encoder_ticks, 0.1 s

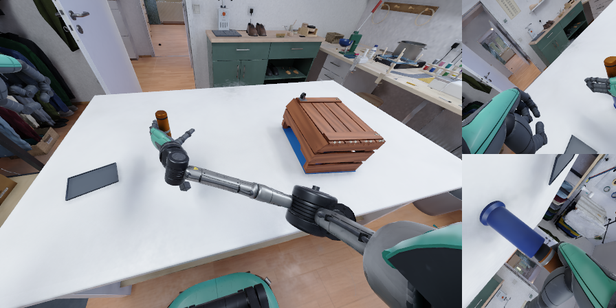R joints 51 11 -65 95 -28 -59 -24, 620 54 891, 90 -41 -12, 40 91 -14, 96, tips 15 -12 123, 21 102 125, 4 106 125, -12 107 122, -28 102 103. L joints 60 66 -23 110 70 -77 15, 559 305 1046, 17 -5 -98, -95 26 -18, 1, tips 17 -35 107, 18 -59 108, 7 -43 74, -10 -40 66, -21 -39 59. Torso joints 199. Base. Head -14 37. Camera 162 -20 1244, 65 -19 -74, -23 -97 4
2623,2173,1314,3130,1724,1381,1778,96,15,-12,123,21,102,125,4,106,125,-12,107,122,-28,102,103,2732,2794,1784,3296,2848,1174,2224,1,17,-35,107,18,-59,108,7,-43,74,-10,-40,66,-21,-39,59,199,0,0,2048,1892,2473

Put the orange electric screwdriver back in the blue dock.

2611,2168,1306,3154,1715,1358,1772,96,15,-12,123,21,105,124,4,106,125,-12,107,121,-28,104,102,2731,2795,1784,3297,2849,1175,2224,1,17,-35,107,18,-59,108,7,-43,74,-10,-40,66,-21,-39,59,199,0,0,2048,1892,2473
